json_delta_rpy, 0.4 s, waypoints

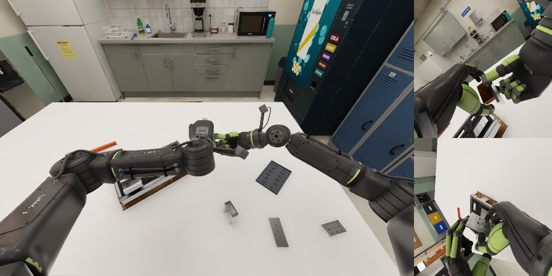R 522 -14 200, -3 100 6, 48 7 -87, 17, tips 16 26 106, 17 70 106, 6 45 63, -10 43 56, -22 42 51. L 523 -1 201, 50 0 -87, -87 1 -50, 67, tips 15 -6 124, 24 -88 125, 7 -88 125, -10 -41 66, -21 -39 59. Base. Head 1 42. Camera 107 -8 583, 74 1 -67, 1 -100 -1

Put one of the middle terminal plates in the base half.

{"right": {"position": {"x": -0.2, "y": 6.2, "z": 0.7}, "rotation": {"roll": -0.3, "pitch": 0.0, "yaw": 0.0}, "grip": 0.02, "thumb": {"thumb_x": 2.6, "thumb_y": 18.3, "thumb_z": -6.9}, "index": {"index_x": 3.1, "index_y": -18.1, "index_z": -7.9}, "middle": {"middle_x": 0.0, "middle_y": 0.1, "middle_z": 0.0}, "ring": {"ring_x": -0.1, "ring_y": 0.0, "ring_z": -0.1}, "little": {"little_x": 0.4, "little_y": 0.0, "little_z": 0.0}}, "left": {"position": {"x": -0.1, "y": 5.9, "z": 0.0}, "rotation": {"roll": -0.3, "pitch": 0.0, "yaw": 0.0}, "thumb": {"thumb_x": 0.1, "thumb_y": 0.0, "thumb_z": 0.0}, "index": {"index_x": 0.0, "index_y": -0.2, "index_z": 0.0}, "middle": {"middle_x": -0.1, "middle_y": 0.1, "middle_z": 0.0}, "ring": {"ring_x": 0.0, "ring_y": -0.2, "ring_z": -0.1}, "little": {"little_x": 0.4, "little_y": 0.2, "little_z": 0.1}}, "base": {"forward": 0.0, "left": 84.5, "turn_left": 0.0}}
